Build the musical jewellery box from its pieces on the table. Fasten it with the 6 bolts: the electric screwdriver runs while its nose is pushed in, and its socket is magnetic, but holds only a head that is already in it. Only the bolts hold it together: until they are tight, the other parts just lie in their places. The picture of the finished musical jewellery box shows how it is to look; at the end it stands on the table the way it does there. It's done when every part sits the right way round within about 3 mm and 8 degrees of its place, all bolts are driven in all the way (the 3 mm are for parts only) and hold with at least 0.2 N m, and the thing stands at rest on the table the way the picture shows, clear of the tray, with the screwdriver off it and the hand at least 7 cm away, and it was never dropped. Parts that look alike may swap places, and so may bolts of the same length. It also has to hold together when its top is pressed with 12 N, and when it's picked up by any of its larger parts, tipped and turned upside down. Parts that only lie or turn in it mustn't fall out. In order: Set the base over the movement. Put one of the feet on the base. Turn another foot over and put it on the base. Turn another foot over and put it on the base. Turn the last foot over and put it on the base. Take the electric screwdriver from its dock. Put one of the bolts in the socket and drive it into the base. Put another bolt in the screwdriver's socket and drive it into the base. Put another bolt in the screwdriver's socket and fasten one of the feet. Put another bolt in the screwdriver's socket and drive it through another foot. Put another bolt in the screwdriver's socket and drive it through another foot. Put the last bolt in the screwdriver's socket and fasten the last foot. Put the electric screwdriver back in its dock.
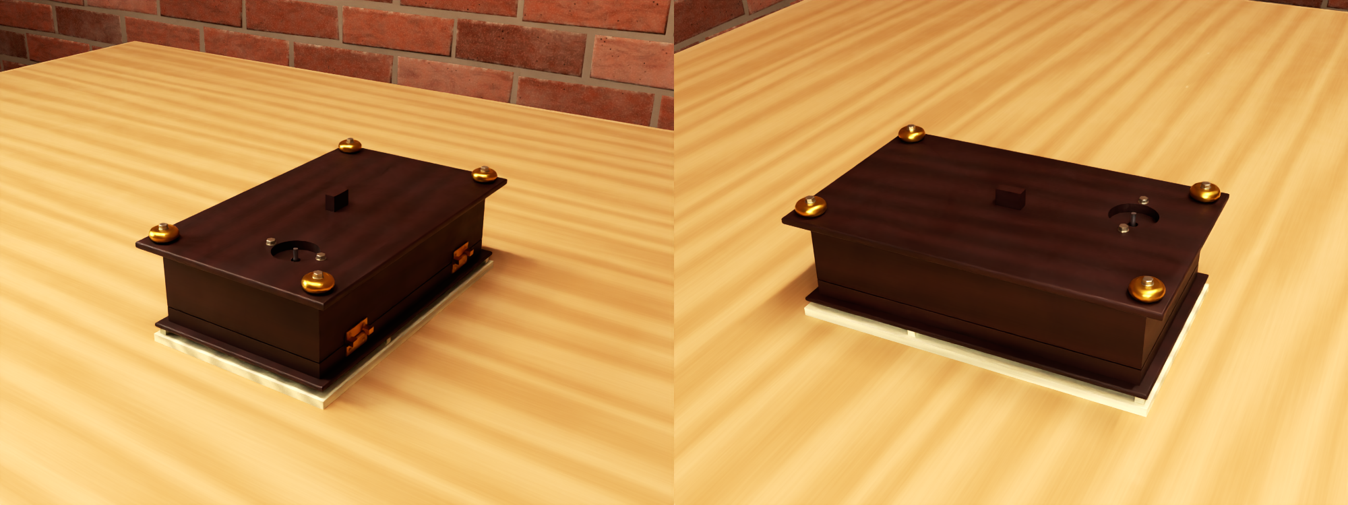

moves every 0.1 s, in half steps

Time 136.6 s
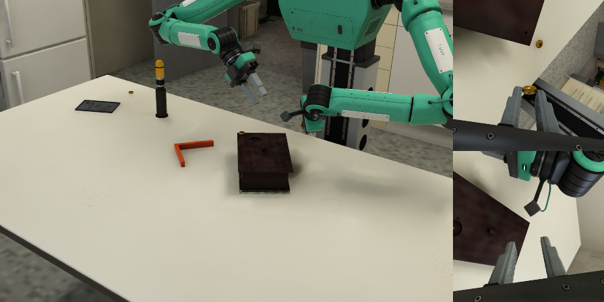C527 R525658643552565445544424452034e448633752 L563691668496571570494429571019e656648608

L483484482498548547500
L484484481498548547500
L483484482497548549500
L482484482496546548500
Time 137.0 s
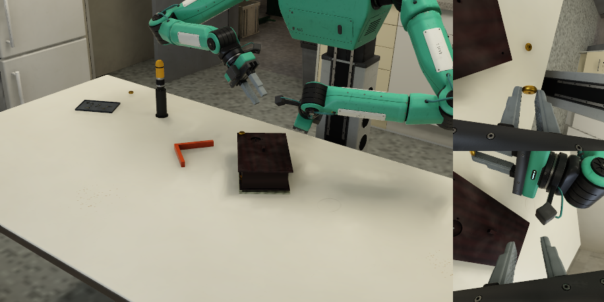C527 R525658643553565445544424452034e448633752 L559688664496571571544437565019e652648607

L479480478497546549500
L477478478500542552500
L475478477503536555500
L471476475507526561500
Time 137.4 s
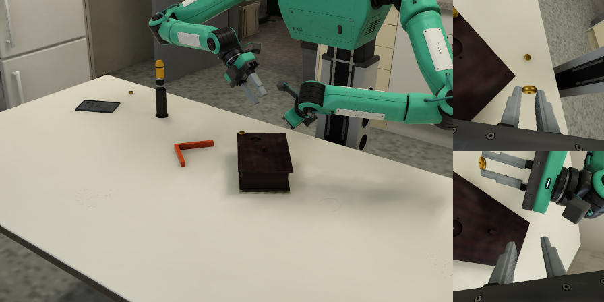C527 R525658643553565445544424453034e448633752 L553683658490567573581463546019e651647606

L469470476510516565500
L464466472517498559500
L459460468526480552500
L453460466533468546500
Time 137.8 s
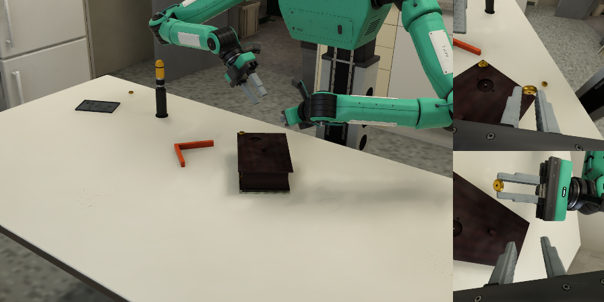C527 R525658643553565445544424453034e448633752 L544675652460545580588493547019e658651611

L450462464536462543500e526540547
L445458460534464538500
L442452452532468533500
L449458462521478522500
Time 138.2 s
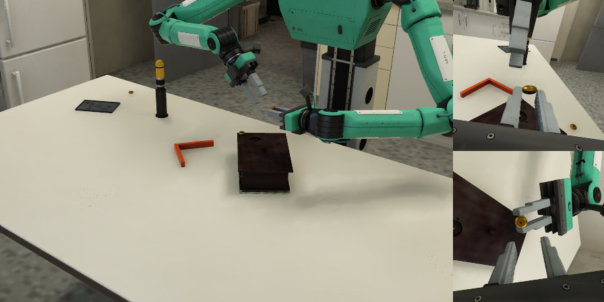C527 R525658643553565445544424452034e448633752 L534667643435514575576500565019e660660621

L463470480510490508500
L479482494
hold
L501498503
hold
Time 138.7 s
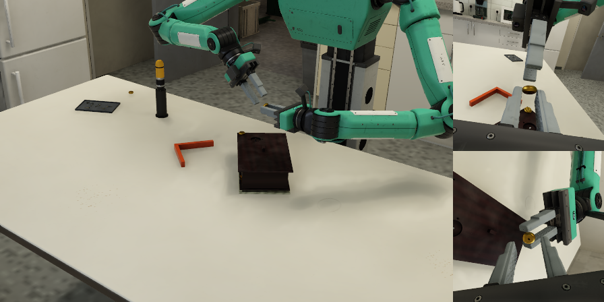C527 R525658643553565445544424453034e448633752 L528663640432509572573500569019e656662622

hold
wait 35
R503500499
R509506493
R514514486
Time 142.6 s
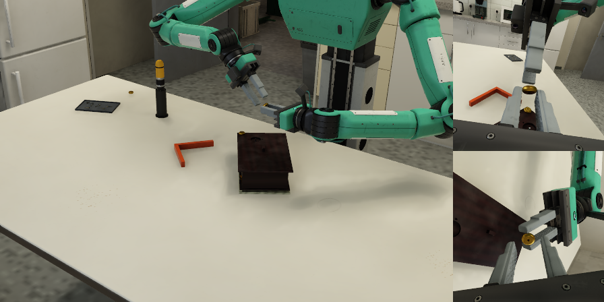C527 R526659642553565445544424453034e448634751 L528663640432509573573500568019e656662622

R515514485
R512512486
R511510489
R508506497
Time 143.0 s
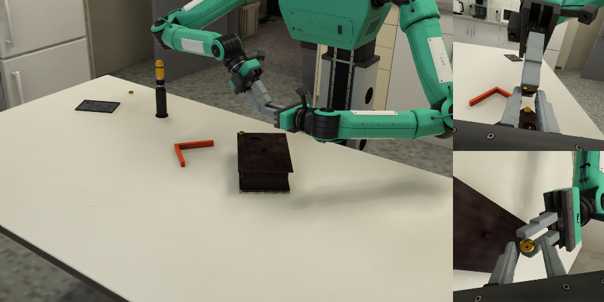C527 R529662639553565445544424452034e450636747 L528663640432509573573500568019e656662622

R504502500
hold
hold
R499498502500500500466
hold
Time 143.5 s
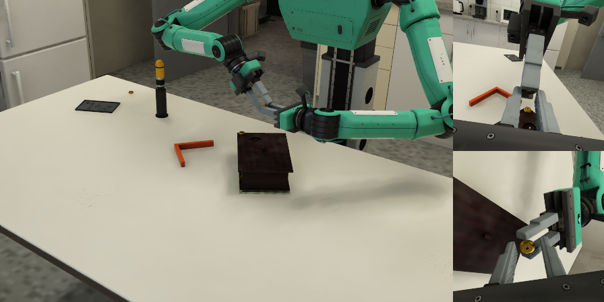C527 R529662639553565445544424452023e450637747 L528663640432509573573500568019e656662622

hold
hold
hold
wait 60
L501500503497500501515
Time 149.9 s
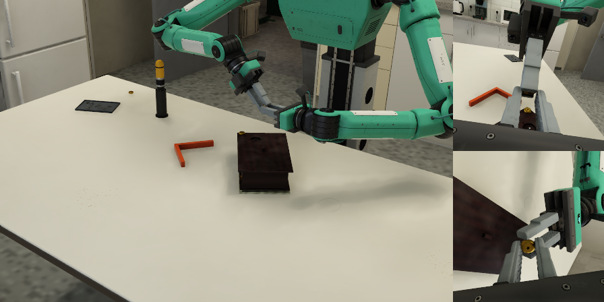C527 R529662639553565445544424453019e450637747 L528663640432509573573499569019e656662622

hold
hold
L502496501500500500500
hold
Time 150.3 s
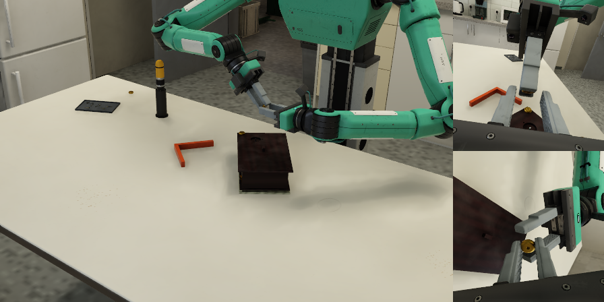C527 R529662639553565445544424452018e450637747 L528663640432509573573500569034e656662622

L501498503
hold
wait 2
R496490509499500502500e491488505 L506500496501502498500
R486480518 L513504490
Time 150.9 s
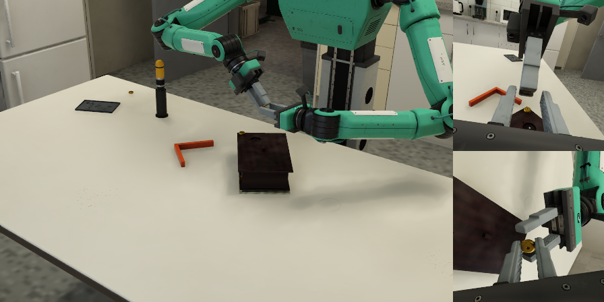C527 R528661639552565445544424453018e449636747 L529663640432509573573500568034e657662622

R478488502502496512500 L521490491501504487500
R473510472506488522500 L529468499502510475500
R473530446512480535500 L532460526501514460500e505442441
R472546432517474548500 L533468561502516447500
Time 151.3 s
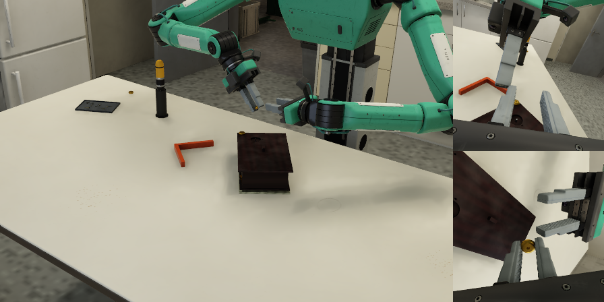C527 R523662636548572450555431453018e448631739 L533660639438517576576489564034e659654614

R472548437522468552500 L530482581501518440500
R474544446524464553500 L521498586496516436500
R475544449527460550500 L514510581492512434500
R477550445530460549500 L514518573490510433500
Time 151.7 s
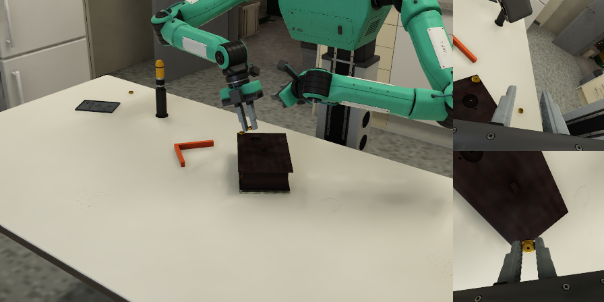C527 R517674621523595477589470466018e455622712 L539658658464545582567451556034e651644604

R480554442528462542500 L517524563489508433500e418468469
R482556443527466535500 L518528557484506433503
R488550456519478523500 L517528554479502435500
R494538474507490509500 L515530554476500436496
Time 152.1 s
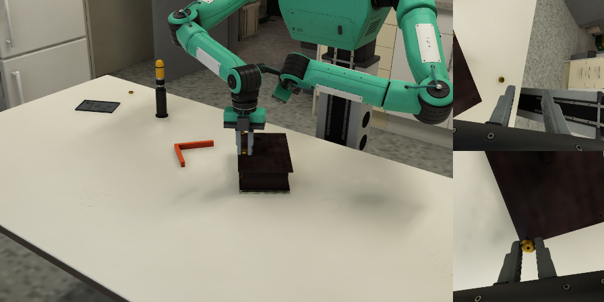C527 R513686608501600500599499487018e470617691 L543664671495564576539431561037e632638599

R496524490 L512532555472498437500
L511534552467498439500
L511536548463496442500
L512542546463494444500
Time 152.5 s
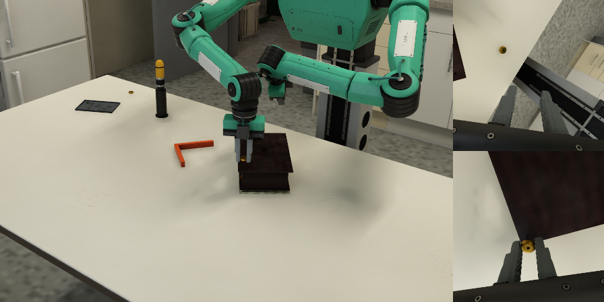C527 R512689607500600500599500488018e472618690 L545671681523575562510435575033e610635601

L513548542459494447500e396486533
L515554538453494451500
L511566537450494454500
L508580540450496458500
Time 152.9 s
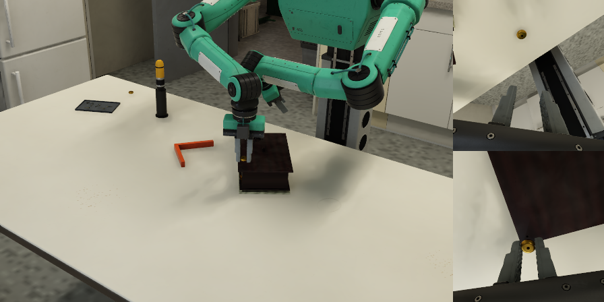C527 R512689607500600500599500488018e472618690 L548685690554576535483469594033e588634610

L506586533455498467500
L507586520464498477500
L507572509477498486500
L505552504
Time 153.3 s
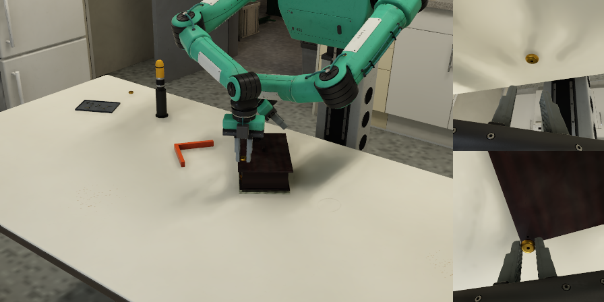C527 R512689607501600500599499488018e472618690 L549701695568571517478498598033e576640624

L503528503
L501510503
hold
hold
hold
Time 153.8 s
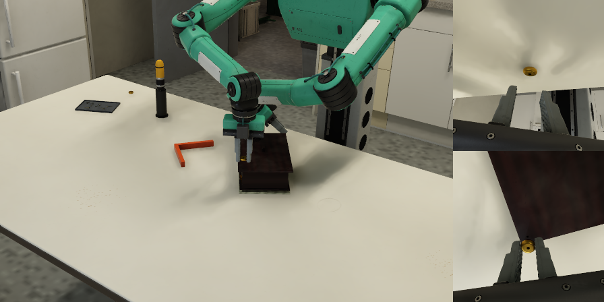C527 R512689607500600500599500488018e472618690 L549707695569571516478500597033e576641625

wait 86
R502500501 L502500501
R502510501 L501512498
R500522500 L500526496
R501522503 L501526498
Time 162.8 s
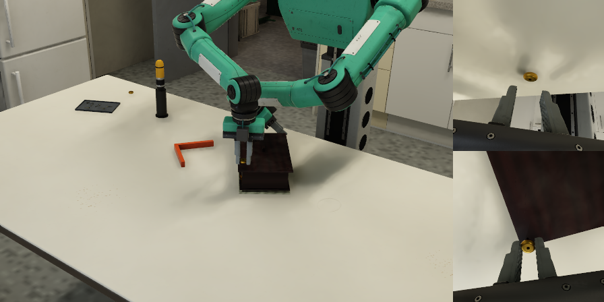C527 R512692607500600500599500488018e473620690 L549710695569571516478499597033e576642626

R503518503 L503520499
R503514503 L502514501
R501510503 L501510503
R502504501
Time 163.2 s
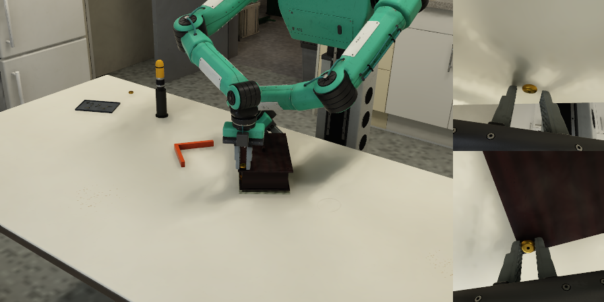C527 R512696607500600500599500488018e473621690 L549713695568571516478499597033e576644627

hold
hold
R502498501500500500515 L500500500500500500467
R502498501500500500513
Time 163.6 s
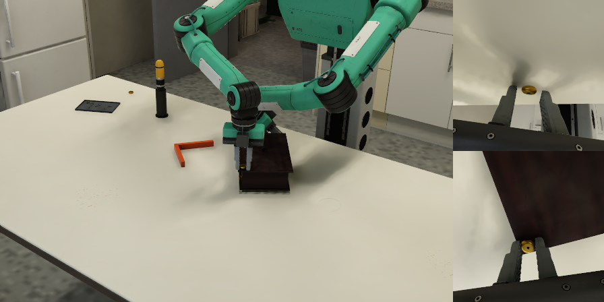C527 R512696607500600500599500488029e473621690 L549714695569571516478499597033e576644628

hold
R501498503
hold
hold
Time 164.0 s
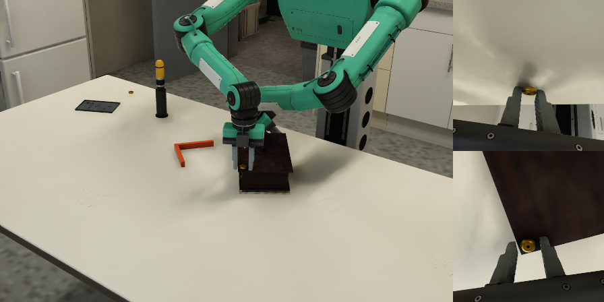C527 R512696607500600500599500488031e473621690 L549714695569571516478500597019e576644628

hold
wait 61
R501488503 L502488501501500503500e499490491
R503474503 L500470500504498506500
R504454512499506491500 L493452495515494517500
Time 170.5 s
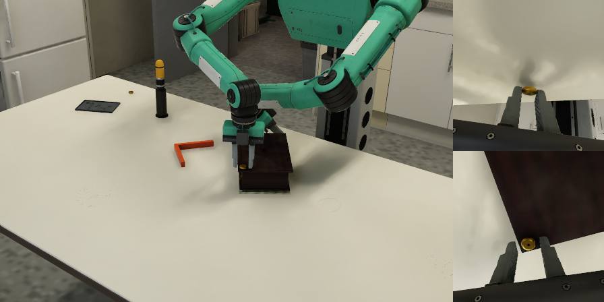C527 R512693607500600500599500488031e473620690 L549711695567572517477498597019e577642626

R505440526498514478500 L488442487526490532500
R501434546499522465500 L484440481533488546500
R497440566501528455504 L482448480535486551500
R498448573503532450500 L480454479534486555500e608494436
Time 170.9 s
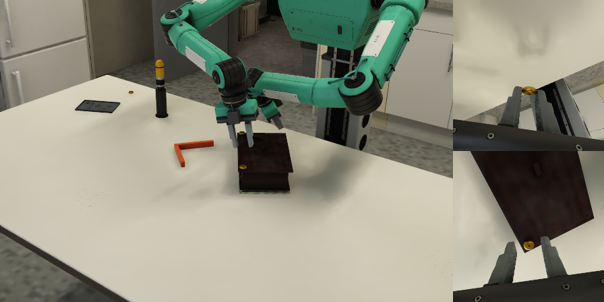C527 R512680616524597497593476473035e461620703 L545699691540583540475468591019e593639610

R502454570507532447497 L479460478533486557500
R504460564510530444500 L479462476530488558500
R506466561513530443500 L479464476528486559500
R505470562515528443500 L478464476525486560500
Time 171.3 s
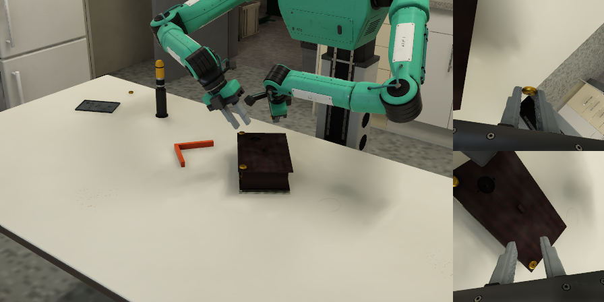C527 R512671630559580493568445451032e452628723 L540690686499579561487440579019e618640602

R501470567516524444500 L476466473523484561500
R499466577519522443500 L476464469518482561500
R500466589521520444504 L475458466516482563500e601514513
R504470590520514450500 L473454461514480562500
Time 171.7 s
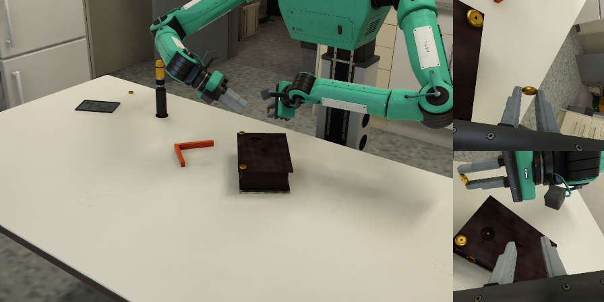C527 R512664647585551489532432434036e450635745 L534682678458560568510428569019e642644603

R508476585518510462497 L471450454514478562500
R515486564511506474500 L471450445510478560500
R521496539 L468448440508478555500
R517500518 L469456449506482539500
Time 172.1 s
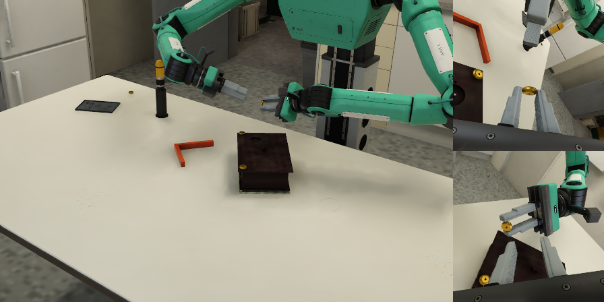C527 R515661661593534488515433427033e450638759 L528670667427529562530432567019e658650610

R508500507 L473468465
R503500503 L481482484500498504500
L491492496
hold
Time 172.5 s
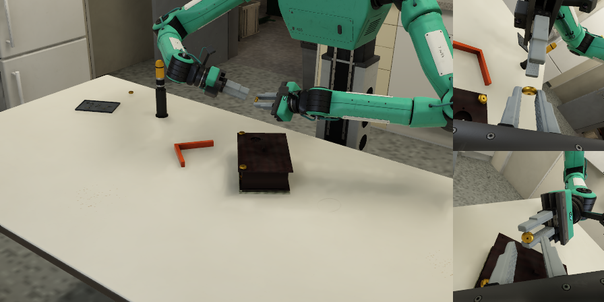C527 R516661661593534488515433427033e450638760 L523666661423522560533434567019e657652612

hold
hold
hold
hold
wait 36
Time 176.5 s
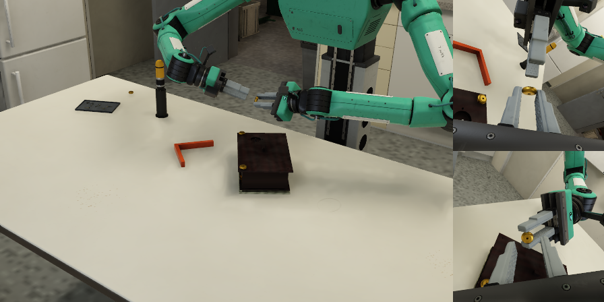C527 R516661661593534488515433427033e450638760 L523666662423522560533434567019e657652612

R513506499
R525512497
R529512497
R529508497
